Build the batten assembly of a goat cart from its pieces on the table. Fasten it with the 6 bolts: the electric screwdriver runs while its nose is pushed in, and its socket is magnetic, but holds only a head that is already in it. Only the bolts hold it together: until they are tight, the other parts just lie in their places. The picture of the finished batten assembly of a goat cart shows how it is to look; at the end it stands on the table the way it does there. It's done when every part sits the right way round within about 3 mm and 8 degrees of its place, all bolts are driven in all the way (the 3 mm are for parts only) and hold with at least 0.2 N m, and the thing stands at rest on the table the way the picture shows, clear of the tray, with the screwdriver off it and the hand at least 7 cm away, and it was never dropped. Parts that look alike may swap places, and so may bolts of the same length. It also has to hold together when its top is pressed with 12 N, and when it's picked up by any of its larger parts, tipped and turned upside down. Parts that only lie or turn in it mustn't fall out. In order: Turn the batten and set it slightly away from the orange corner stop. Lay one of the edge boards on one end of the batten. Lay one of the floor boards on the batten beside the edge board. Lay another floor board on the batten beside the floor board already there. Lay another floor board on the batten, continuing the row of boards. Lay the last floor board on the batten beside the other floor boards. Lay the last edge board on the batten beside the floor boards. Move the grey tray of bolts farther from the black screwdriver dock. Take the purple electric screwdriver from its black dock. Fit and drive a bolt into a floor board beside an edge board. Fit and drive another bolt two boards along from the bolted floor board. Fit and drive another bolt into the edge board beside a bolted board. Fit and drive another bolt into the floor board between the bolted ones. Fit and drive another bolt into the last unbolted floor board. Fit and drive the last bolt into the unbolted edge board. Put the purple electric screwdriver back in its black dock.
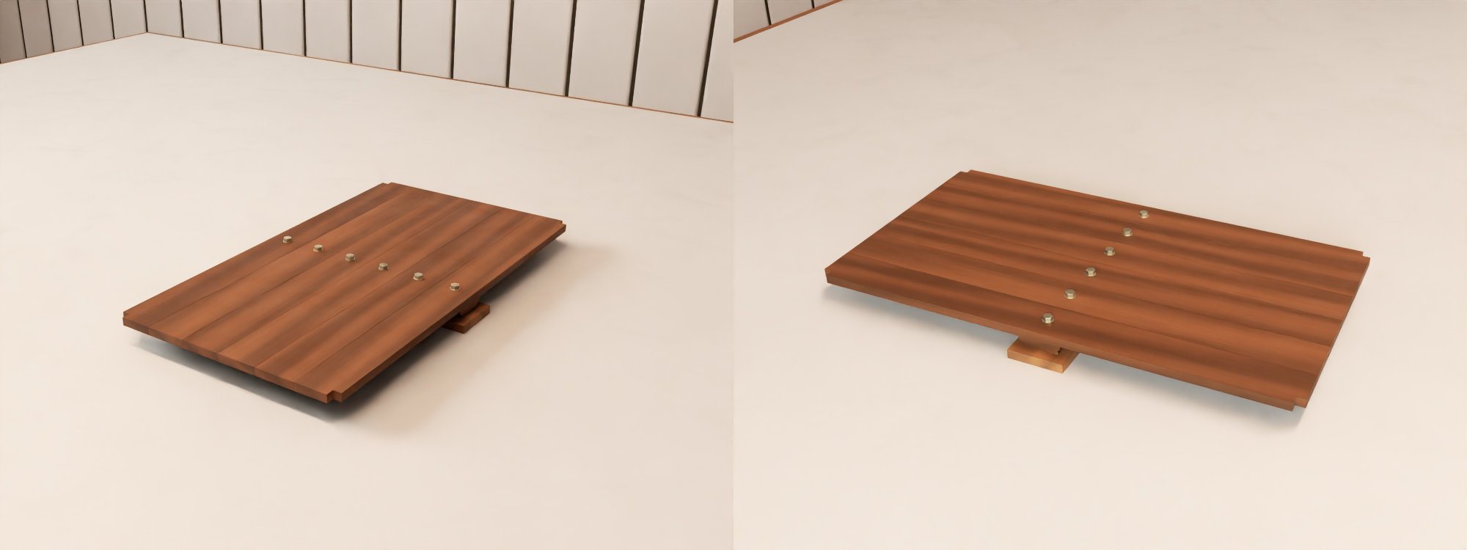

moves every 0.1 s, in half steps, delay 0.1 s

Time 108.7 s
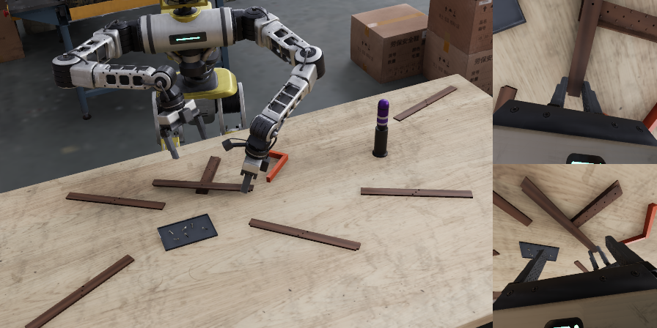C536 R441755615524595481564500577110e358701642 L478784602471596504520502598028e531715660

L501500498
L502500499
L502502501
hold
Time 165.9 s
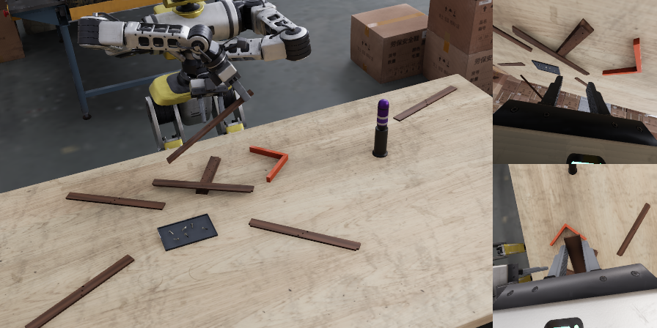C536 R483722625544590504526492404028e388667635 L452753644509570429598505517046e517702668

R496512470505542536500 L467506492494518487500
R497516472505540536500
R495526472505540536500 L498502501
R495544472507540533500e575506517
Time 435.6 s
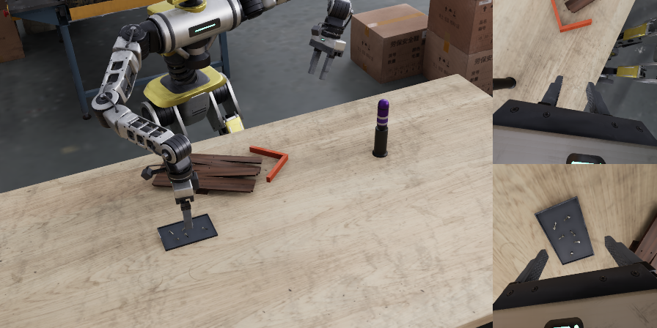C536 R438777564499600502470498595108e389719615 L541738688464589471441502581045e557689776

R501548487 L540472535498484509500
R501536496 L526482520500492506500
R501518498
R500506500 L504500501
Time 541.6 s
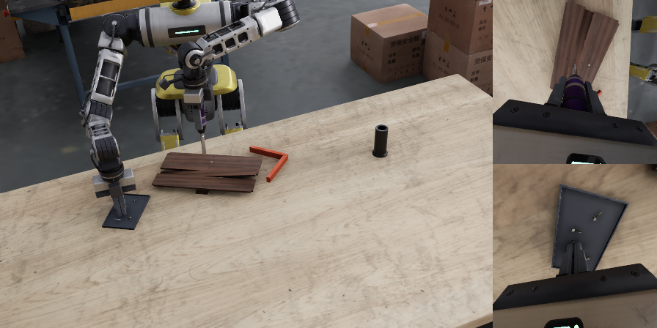C536 R389788585502600494597500525002e366747655 L449739622500600500513500599033e512674657

R499460502
R500438500e490478486 L500498500
R500420500
R499406502501498502500
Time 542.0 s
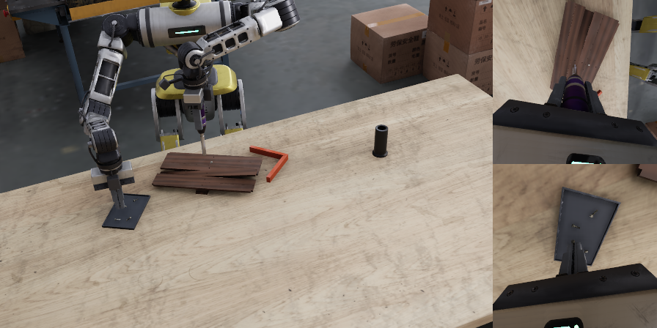C536 R389777585502600493597500525002e364743653 L449740622500600500513500599033e512674657

R503406510492488510500e481460482
R512420515477468529500e456456489
R523446523467448546500e441452495
R533472531461438554500e444452498
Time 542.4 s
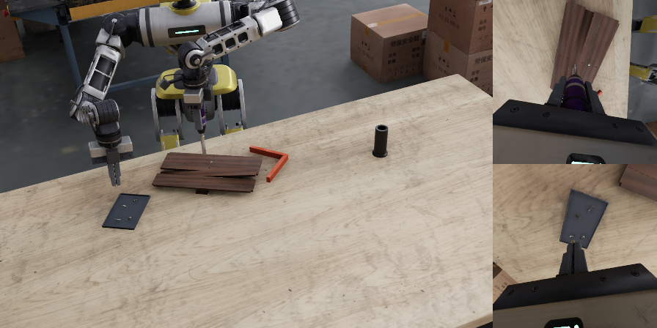C536 R391758587488597480590519540002e356734650 L449740622500600500513500599033e512674657

R538490533460432558500
R540494535462430560500e480484501
R542492534465430561500
R546490533467428563500
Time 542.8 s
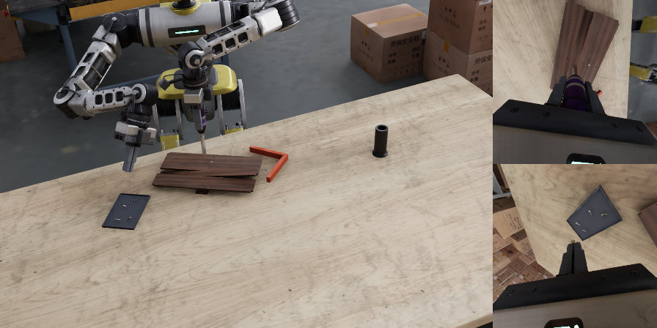C536 R399755595468574441541567562002e350728650 L449740622500600500513500599033e512674657

R551490534470428564500
R552488538472430565500
R553490542472430565500
R555492543474428565500
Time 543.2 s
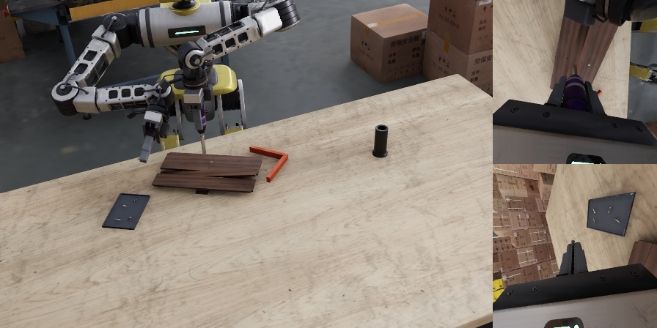C536 R411753603480543412469583547002e350724649 L449739622500600500513500599033e512674657

R556494545474428565500
R559494549474428565500
R560494552473426563500
R562496554471424562500
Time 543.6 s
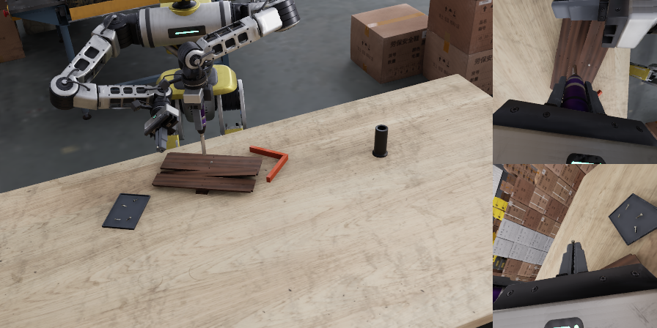C536 R424751613517522404418558499002e347716648 L449740622500600500513500599033e512674657

R563504556470424560500e479460506
R562514560471426555500e465484518
R552534554475434546500e463512524
R533568537484454531500e477542521
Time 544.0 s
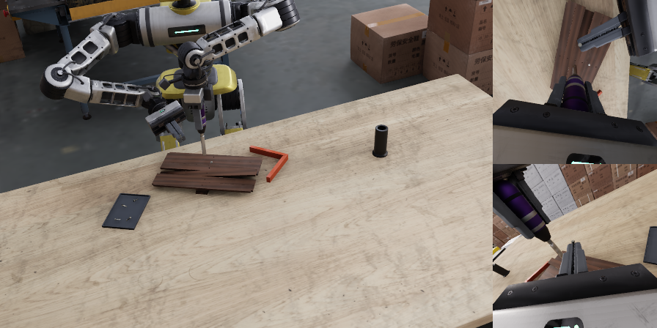C536 R437753626559519422419513443002e342713651 L449739622500600500513500599033e512673656

R523586515490474517500e496558516
R521580492496490507500
R522558482501498502500
R524530475
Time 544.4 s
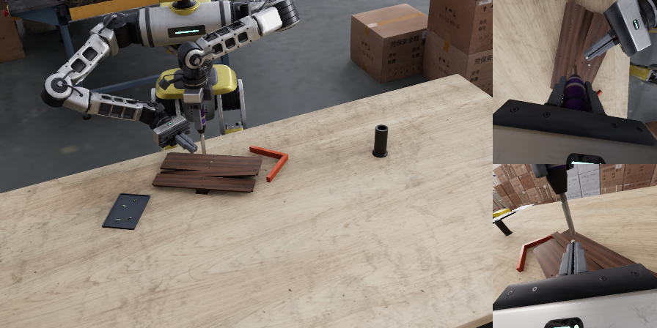C536 R443770628569522431430500429002e344723652 L449739622500600500513500599033e512674656

R521508478
R513500486
R506498492
hold
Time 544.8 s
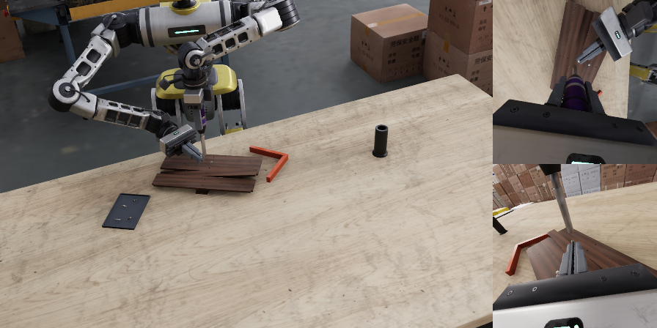C536 R447772624569522431429500429002e347724650 L449740622500600500513500599033e512674656

hold
hold
R500500500
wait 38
R503498497
R507496494
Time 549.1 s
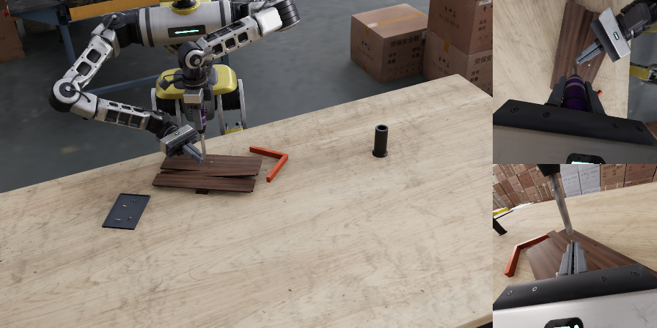C536 R447772624569522431429500429002e347724650 L449740622500600500513500599033e512674656

R509494494
R511494493
R509494495
R506494498
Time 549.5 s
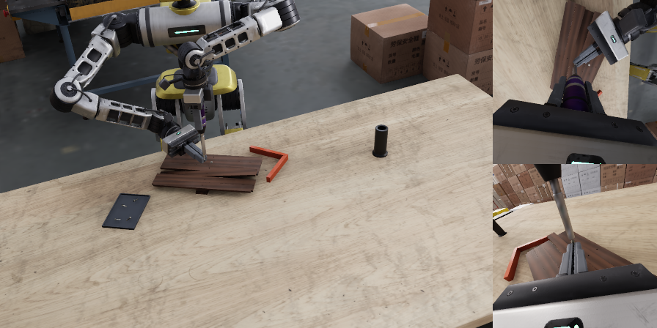C536 R449770622569523431429500429002e349723649 L449740622500600500513500599033e512674656

R502494499
R500494500
hold
R500496500
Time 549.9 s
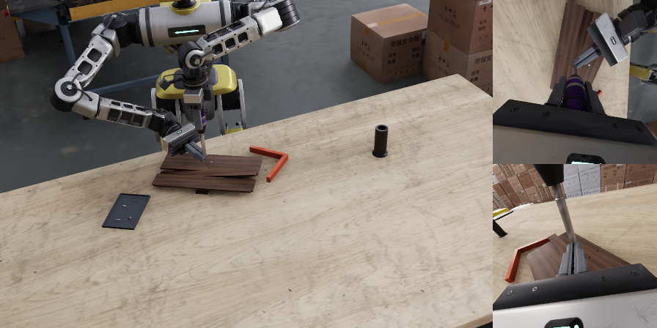C536 R449770622569523431429500429002e349723649 L449739622500600500513500599033e512674656

hold
R501496498
R502496499
hold
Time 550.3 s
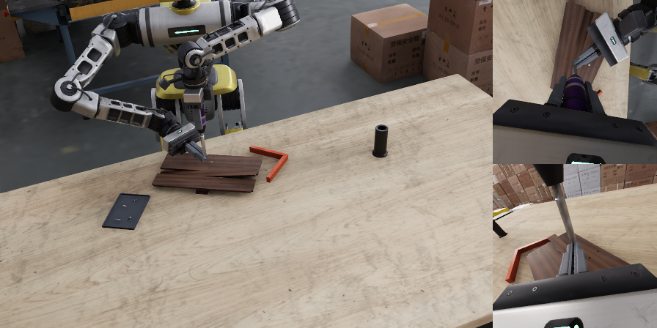C536 R449769622569523431429500429002e349723649 L449739622500600500513500599033e512673657

R501498504
hold
R499498502
hold
R498498499
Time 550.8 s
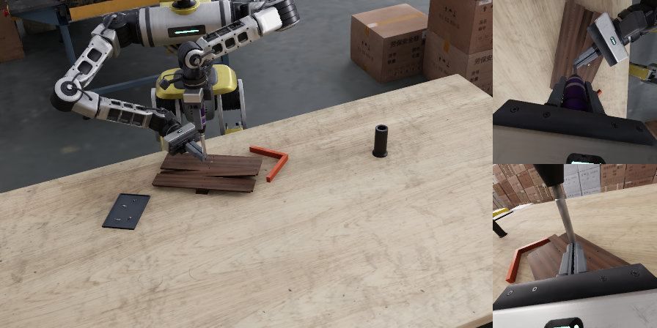C536 R449769622569523431429500429002e349723649 L449739622500600501513499599033e512674656

hold
R499498498
R501498498
R502498499
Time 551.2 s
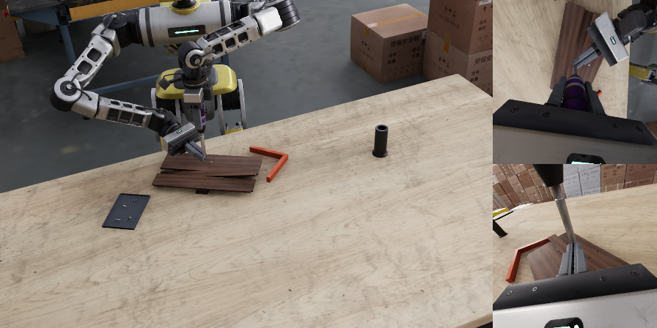C536 R449769622569523431429500429002e349722649 L449739622500600500513500599033e512673657

R502496501
R501498504
R501498504
R499498502
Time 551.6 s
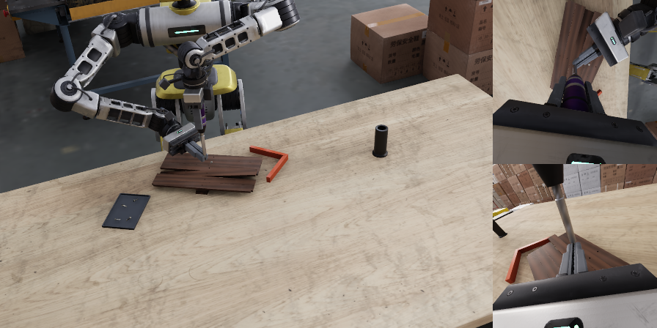C536 R450769622569523431429500429002e349723649 L449739622500600500513500599033e512673656

R498498501
hold
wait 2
R500498500
hold
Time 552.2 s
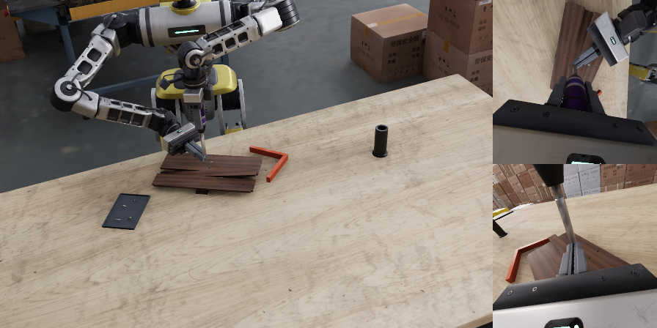C536 R449769622569523431429500429002e349723649 L449739622500600500513500599033e512674656

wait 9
L500500500499498498500
L500500500499490498500
L500500500498480501500
L502500499498474501500
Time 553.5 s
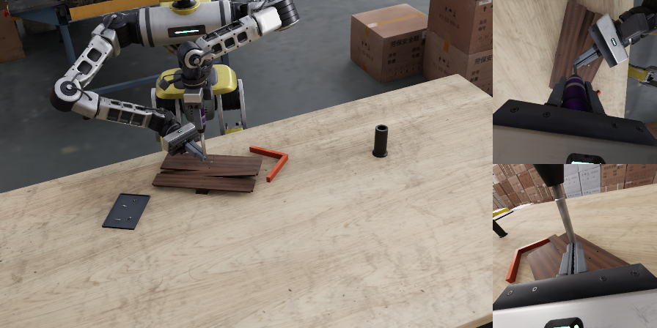C536 R449769622569523431429500429001e349723649 L449739622500600500505500600033e511673657

L500500500500472500500
L500500500500470500500
L500500500499472498500e495490503
R500498500 L500500500500476500500
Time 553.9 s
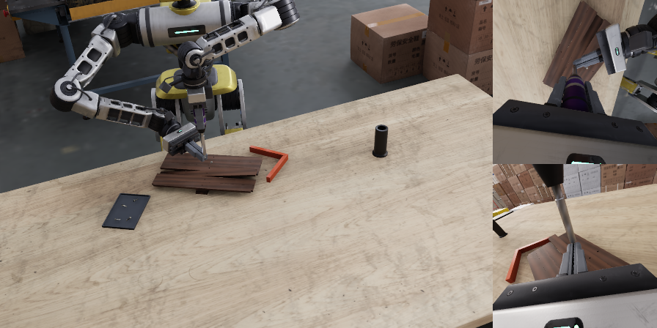C536 R449769622569523431429500429001e349723649 L449739622500600500483500599033e511672657

L500500500500482500500
hold
L501500502500498500500
hold
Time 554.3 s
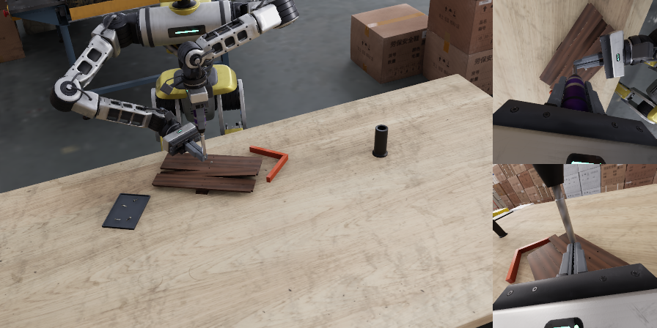C536 R449769622569523431429500429001e349723649 L449739622500600500475500597033e511672657

hold
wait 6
L500500500
hold
hold
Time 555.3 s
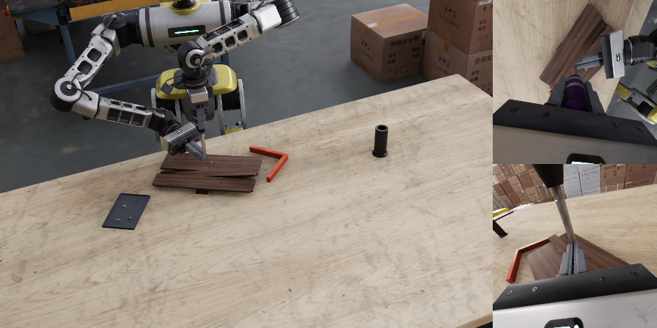C536 R449769622569523431429500429001e349723649 L449739622500600500475500597033e511672657

hold
hold
hold
hold
hold
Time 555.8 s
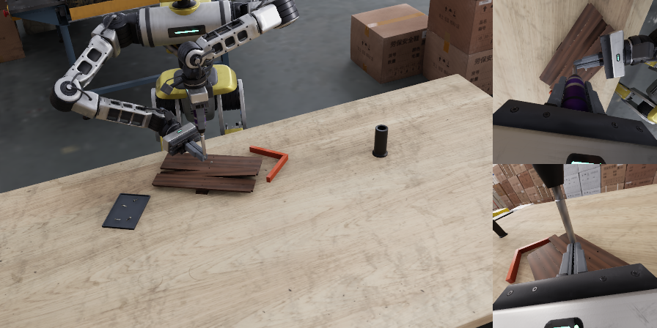C536 R449769622569523431429500429001e349723649 L449739622500600500475500597033e511672657

hold
hold
hold
hold
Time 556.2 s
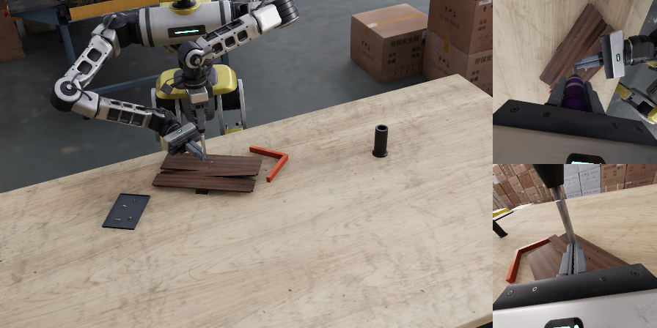C536 R449769622569523431429500429001e349723649 L449739622500600500475500597033e511672657

hold
hold
hold
L500500500499494498500
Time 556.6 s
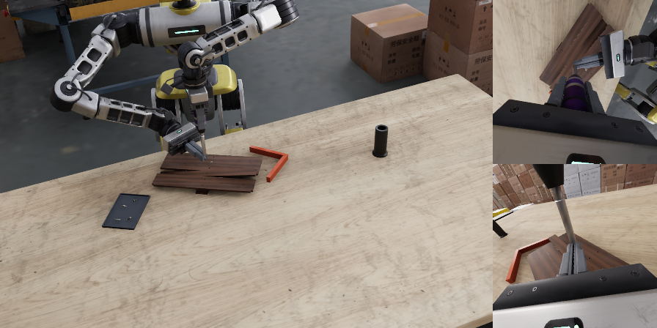C536 R449769622569523431429500429002e349723649 L449739622500600500475500597033e511672657

L501500502499484498500
L501500502500476500500
L502500501500472500500
L500500500500472500500e495490503
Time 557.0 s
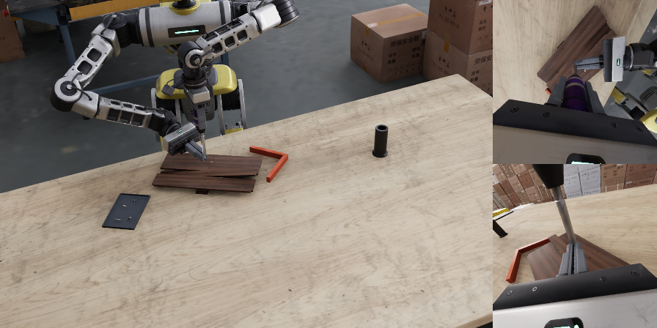C536 R449769622569523431429500429002e349723649 L449739622500600500460500591033e511671657

L500500500502472499500
L501498502501474498500
L501498502500478500500
L501500502500486500500
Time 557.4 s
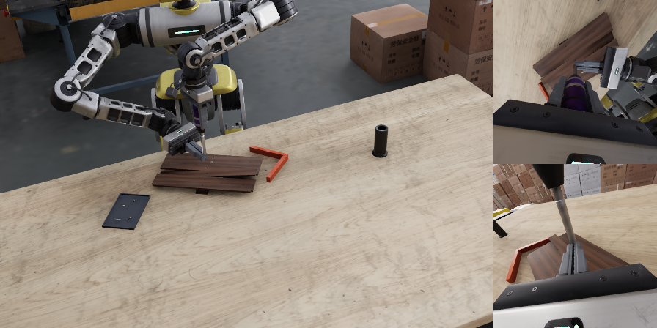C536 R449769622569523431429500429002e349723649 L449739622500600500443500582033e510669658

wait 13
L500498500
hold
L502496499
hold
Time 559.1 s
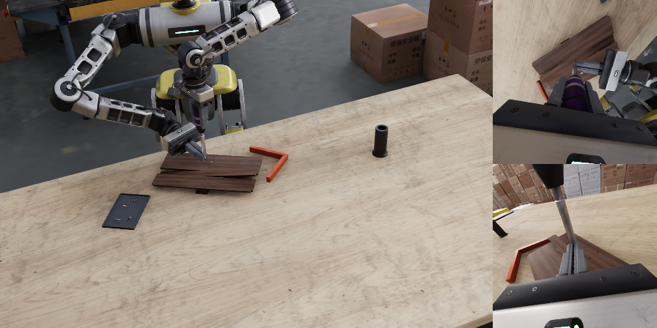C536 R449769622569523431429500429002e349723649 L449739622500600500441500581033e510669658

hold
L500498500500506500500
L500498500500514500500
L500498500500520500500
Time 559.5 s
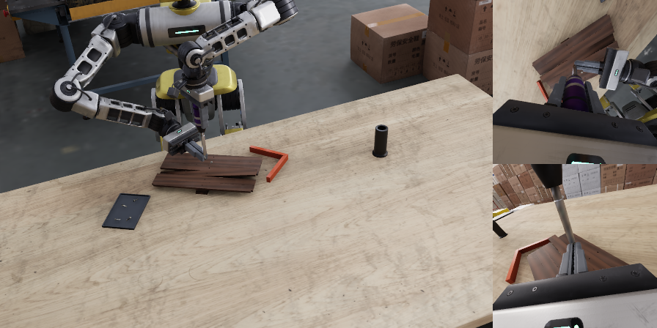C536 R449769622569522431429500429002e349723649 L450739622500600500444500583033e510670658

L499498498500524500500
L500498500500524500500e498500501
L500498500500524500500
L498498501500520500500
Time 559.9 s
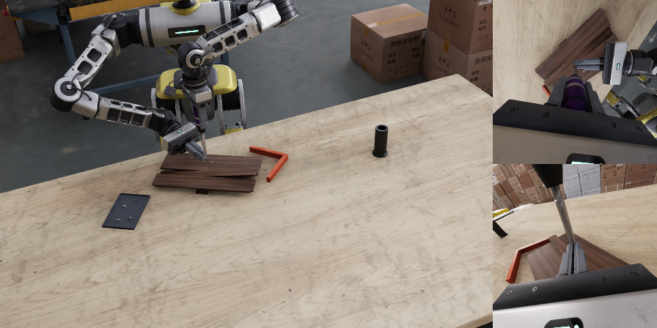C536 R449769622569523431429500429002e349723649 L450739622500600500459500591033e510670658

L500498500500516500500
L501500502
hold
L500500500
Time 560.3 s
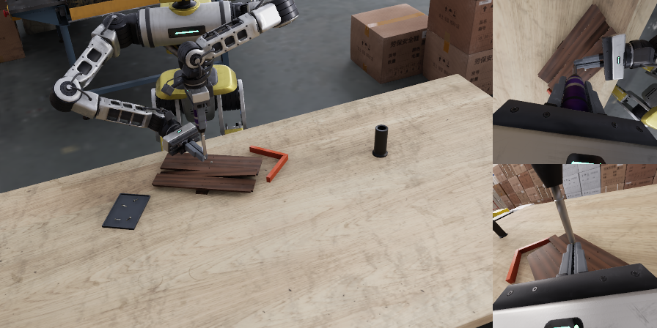C536 R449769622569523431429500429002e349723649 L450739622500600500468500595033e511671658

hold
hold
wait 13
L500500500500496500500
L500500500500488500500
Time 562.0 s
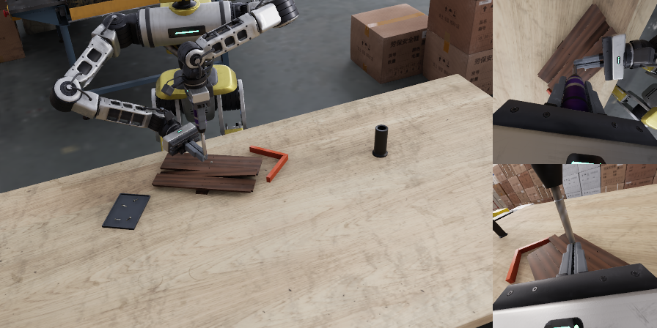C536 R449769622569523431429500429002e349723649 L450739622501600500467500594033e511671658

L500498500500480500500
L500498500500474500500
L500500500500472500500e495490503
L500500500500470500500
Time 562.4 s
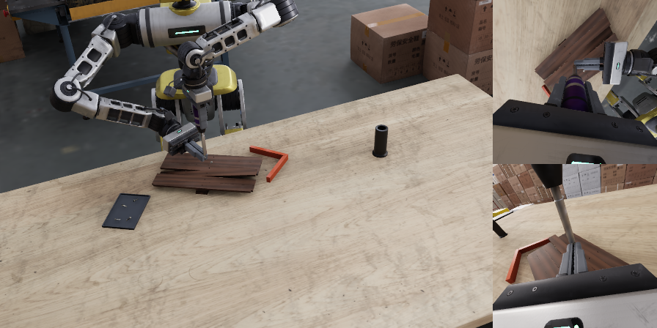C536 R449769622569523431429500429002e349723649 L450739622500600501450500587033e510670658

L498498501500472500500
L498498501500478500500
L498500501498484501500
L500500500
